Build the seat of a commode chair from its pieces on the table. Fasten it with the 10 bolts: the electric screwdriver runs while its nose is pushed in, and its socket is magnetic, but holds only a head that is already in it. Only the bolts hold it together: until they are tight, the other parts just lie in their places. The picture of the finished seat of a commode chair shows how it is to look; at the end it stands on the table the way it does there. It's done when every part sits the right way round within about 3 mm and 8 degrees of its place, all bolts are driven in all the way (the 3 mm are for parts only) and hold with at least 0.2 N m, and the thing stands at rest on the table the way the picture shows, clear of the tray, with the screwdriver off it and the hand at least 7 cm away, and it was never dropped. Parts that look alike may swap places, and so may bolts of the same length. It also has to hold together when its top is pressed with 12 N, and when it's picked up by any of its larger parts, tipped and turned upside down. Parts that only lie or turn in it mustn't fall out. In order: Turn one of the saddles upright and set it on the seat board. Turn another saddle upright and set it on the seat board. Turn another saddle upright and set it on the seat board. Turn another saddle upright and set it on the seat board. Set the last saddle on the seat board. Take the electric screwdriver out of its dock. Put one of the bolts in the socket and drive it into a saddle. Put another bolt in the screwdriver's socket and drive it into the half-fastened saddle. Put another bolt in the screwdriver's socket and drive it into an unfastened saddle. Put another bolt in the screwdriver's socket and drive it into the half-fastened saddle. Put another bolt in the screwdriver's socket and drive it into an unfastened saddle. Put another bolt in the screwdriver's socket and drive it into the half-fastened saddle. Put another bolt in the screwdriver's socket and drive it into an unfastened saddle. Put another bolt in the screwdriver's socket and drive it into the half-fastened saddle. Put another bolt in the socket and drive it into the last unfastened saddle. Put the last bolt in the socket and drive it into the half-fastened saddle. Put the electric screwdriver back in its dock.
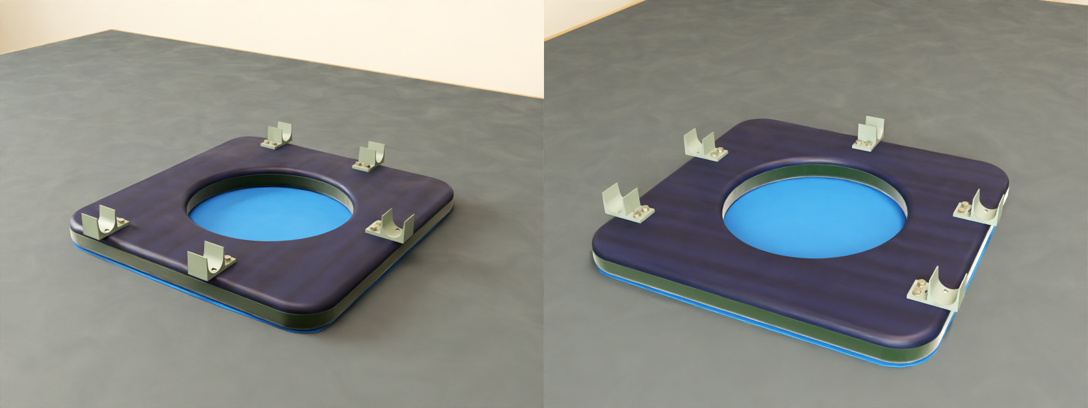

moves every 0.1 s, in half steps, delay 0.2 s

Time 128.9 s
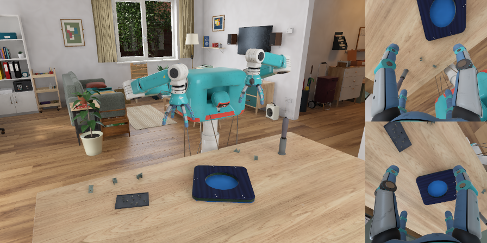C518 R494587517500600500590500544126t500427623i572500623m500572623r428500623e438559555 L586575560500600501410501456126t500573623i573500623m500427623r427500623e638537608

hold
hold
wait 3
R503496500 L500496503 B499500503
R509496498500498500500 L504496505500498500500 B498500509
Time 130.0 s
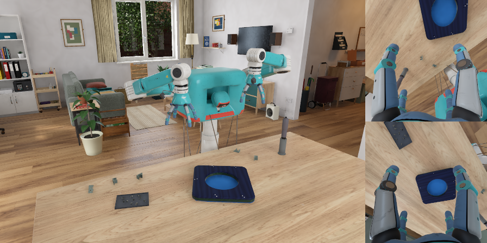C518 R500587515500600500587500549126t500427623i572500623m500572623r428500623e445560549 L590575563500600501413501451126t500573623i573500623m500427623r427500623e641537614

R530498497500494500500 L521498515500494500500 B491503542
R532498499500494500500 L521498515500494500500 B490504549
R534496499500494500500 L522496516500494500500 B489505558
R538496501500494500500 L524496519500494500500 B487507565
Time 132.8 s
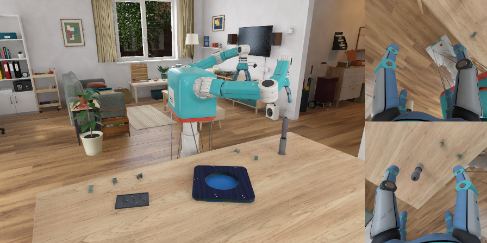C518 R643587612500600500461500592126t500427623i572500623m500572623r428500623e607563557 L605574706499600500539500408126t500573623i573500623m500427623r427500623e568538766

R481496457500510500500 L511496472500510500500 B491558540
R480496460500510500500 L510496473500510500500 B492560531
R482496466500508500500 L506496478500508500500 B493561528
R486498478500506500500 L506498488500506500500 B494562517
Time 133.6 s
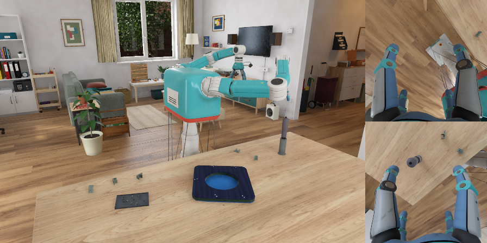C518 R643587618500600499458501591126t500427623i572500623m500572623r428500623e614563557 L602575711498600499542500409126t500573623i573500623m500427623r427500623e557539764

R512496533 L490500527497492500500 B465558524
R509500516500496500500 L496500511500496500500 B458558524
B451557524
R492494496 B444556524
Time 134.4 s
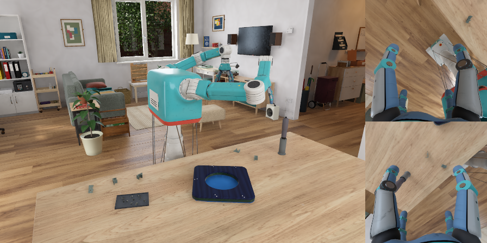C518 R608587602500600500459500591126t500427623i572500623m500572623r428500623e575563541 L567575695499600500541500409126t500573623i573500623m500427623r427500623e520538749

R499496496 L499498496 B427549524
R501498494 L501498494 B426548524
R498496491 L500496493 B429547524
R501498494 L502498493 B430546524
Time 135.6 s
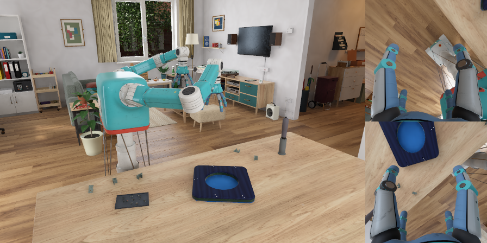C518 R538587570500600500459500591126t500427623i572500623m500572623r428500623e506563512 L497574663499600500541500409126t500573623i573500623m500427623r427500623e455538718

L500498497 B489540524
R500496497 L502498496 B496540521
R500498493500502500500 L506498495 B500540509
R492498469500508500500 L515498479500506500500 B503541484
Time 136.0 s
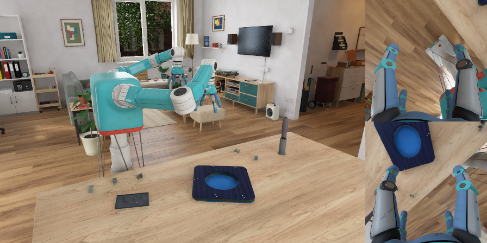C518 R531587567500600500458500591126t500427623i572500623m500572623r428500623e500562510 L490574660499600500542501409126t500573623i573500623m500427623r427500623e447538715

R476498431500514500500 L520496450500514500500 B504541464
R465496416500516500500 L518494440500518500500 B505541450
R466496431500514500500 L512496449502516499500 B506539446
R479496458500510500500 L512498469500510500500 B508538439
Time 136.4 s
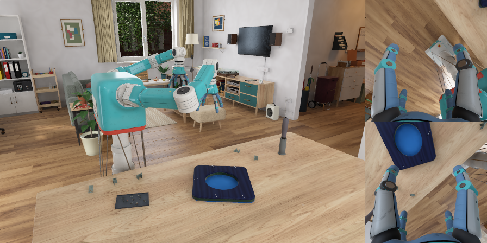C518 R530587559500600499465500593126t500427623i572500623m500572623r428500623e492559499 L496575654499600500535500407126t500573623i573500623m500427623r427500623e453538708

R484498462500508500500 L513500470500508500500 B509537424
R478498454500508500500e445460466 L510498460500508500500 B510535416
R472496456500508500500 L502494459499508498500 B511532412
R481496467500506500500 L502496469499506498500 B512530407
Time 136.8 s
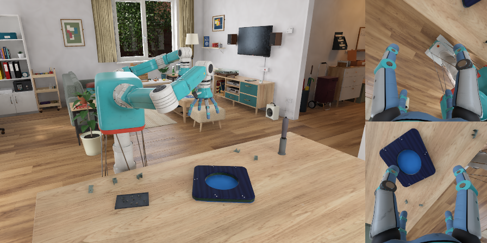C518 R520587536500600500484500599126t500427623i572500623m500572623r428500623e468553484 L505575637499600500516501401126t500573623i573500623m500427623r427500623e470537694

R485498473501506502500 L504500475500506500500 B512527402
R484498472500506500500 L501498472 B513525396
R480496473500504500500 L496496471500504500500 B513522394
R483496477 L495496476500504500500 B513518393
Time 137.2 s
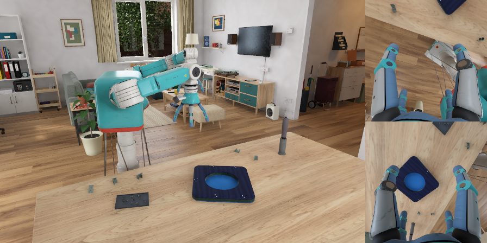C518 R505587514500600500505500600126t500427623i572500623m500572623r428500623e444547477 L511575616499600500495500400126t500573623i573500623m500427623r427500623e484537681

R490498480500502500500 L497498480 B514515391
R494504489503500500500 L496496481499502498500 B516513388
R497510500506498501500 L494496482 B517510388
R500508500 L494496485 B517506390
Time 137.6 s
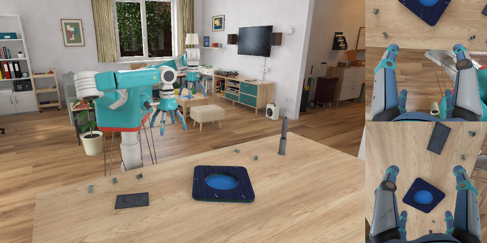C518 R480587492500600500530500595126t500427623i572500623m500572623r428500623e409539477 L512575588499600501470500405126t500573623i573500623m500427623r427500623e501537658

R501502492500498500500 L496498488 B517503392
R497490485497498500500 B518500401
R499480478493500500500 L501496504500496500500 B518496411
R516486481496498501500e517520485 L509498506500492500500 B518494417
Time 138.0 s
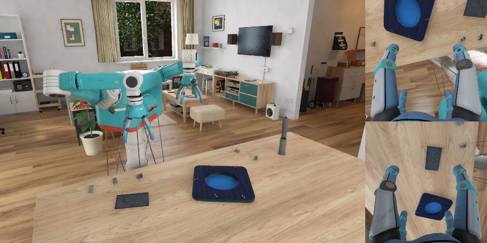C518 R449589479500600503554498584126t500427623i572500623m500572623r428500623e377538485 L505575561499600500444500417126t500573623i573500623m500427623r427500623e513537631

R523496491500496500500 L509498506500492500500 B519492424
R530498493500494500500 L510498507500494500500 B517490437
R537498490500490500500 L517498513500492500500 B516487451
R545496487500488500500 L522496516500490500500 B515485461
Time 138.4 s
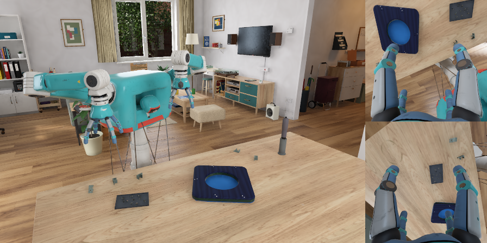C518 R417587471500600500575500566126t500427623i572500623m500572623r428500623e349543499 L494574537500600501425500434126t500573623i573500623m500427623r427500623e522537600

R545498484500490500500 L522498513500490500500 B512484468
R536498488498492501500 L518498511500492500500 B510482474
R527496493498494501500e533530473 L511496512500492500500 B507480483
R529496489500494500500 L514496509500492500500 B505479491
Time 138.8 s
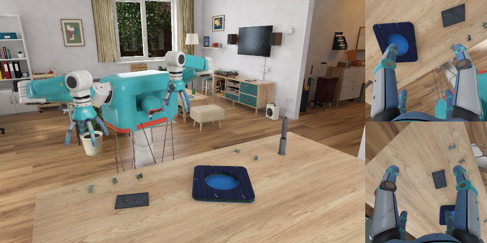C518 R408587468500600500580500559126t500427623i572500623m500572623r428500623e345550501 L491575527500600501419500441126t500573623i573500623m500427623r427500623e528537587

R529496489500494500500 L516496508500494500500 B503478494
R520496493500494500500e523518481 L510496507500494500500 B500477499
R516498498500494500500 L507496510 B498476501
R512498499 L503496508500498500500
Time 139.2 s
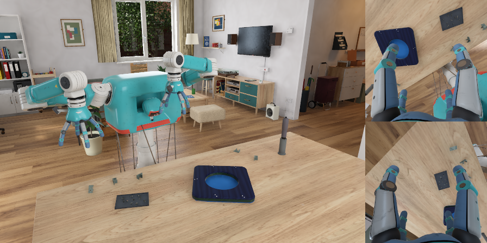C518 R406587465500600500582500557126t500427623i572500623m500572623r428500623e346556500 L490575521500600501418500443126t500573623i573500623m500427623r427500623e532537578

L502500503
hold
hold
R495496504 L495496504
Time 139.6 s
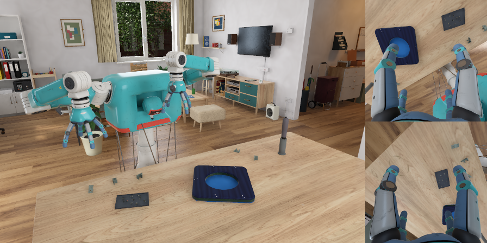C518 R409587463500600500580500559126t500427623i572500623m500572623r428500623e350558497 L492575522500600501419500441126t500573623i573500623m500427623r427500623e534536579

R497496502
R498498501 L499498498
hold
hold
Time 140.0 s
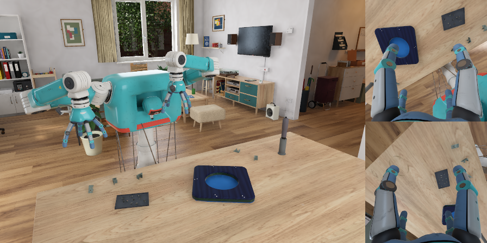C518 R409587464500600500581500559126t500427623i572500623m500572623r428500623e350558497 L492575522500600501419500441126t500573623i573500623m500427623r427500623e534536579

hold
B500500500
hold
hold
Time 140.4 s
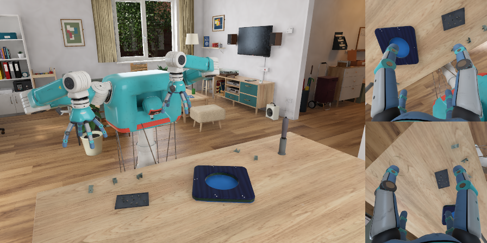C518 R409587464500600500581500559126t500427623i572500623m500572623r428500623e349558497 L492575522500600501419500441126t500573623i573500623m500427623r427500623e534536579

R492496506 L495496504
hold
hold
R505500496
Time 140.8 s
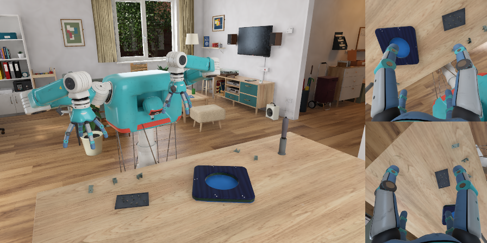C518 R408587464500600500580500559126t500427623i572500623m500572623r428500623e349558497 L492574522500600501419500441126t500573623i573500623m500427623r427500623e534536579

hold
R498494504
L499496506
R501498502
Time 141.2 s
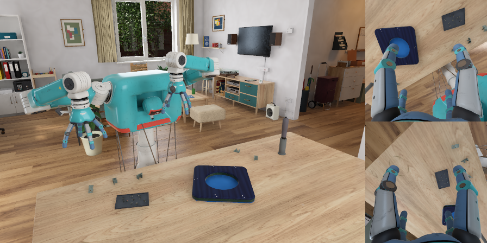C518 R409587464500600500581500559126t500427623i572500623m500572623r428500623e349558497 L492575522500600501419500441126t500573623i573500623m500427623r427500623e534536579

hold
L498496501
hold
hold
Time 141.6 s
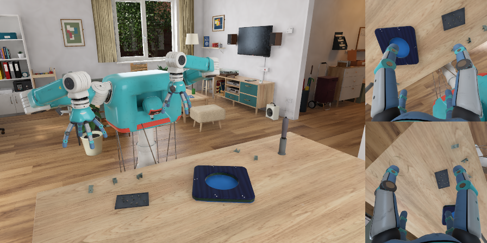C518 R409587464500600500581500559126t500427623i572500623m500572623r428500623e349558497 L492575522500600501419500441126t500573623i573500623m500427623r427500623e534536579

R500496500
hold
hold
hold
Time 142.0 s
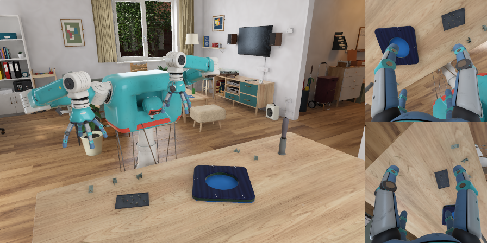C518 R409587464500600500581500559126t500427623i572500623m500572623r428500623e349558497 L492575522500600501419500441126t500573623i573500623m500427623r427500623e534536579

hold
hold
hold
hold
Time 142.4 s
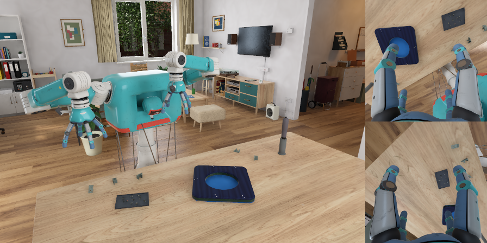C518 R409587464500600500581500559126t500427623i572500623m500572623r428500623e349558497 L492575522500600501419500441126t500573623i573500623m500427623r427500623e534536579

hold
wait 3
Ri502500499r498500499
Ri508500496r492500496
Ri516500491r484500491
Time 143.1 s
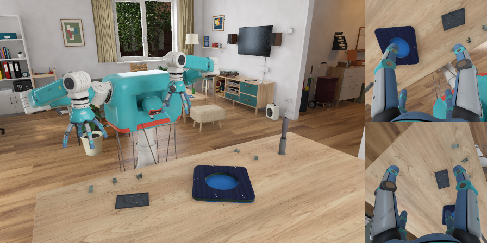C518 R409587464500600500581500559126t500427623i572500623m500572623r428500623e349558497 L492575522500600501419500441126t500573623i573500623m500427623r427500623e534536579

Ri516500491r484500491
Ri514500491r486500491
Ri510500493r490500493
Ri507500494r493500494
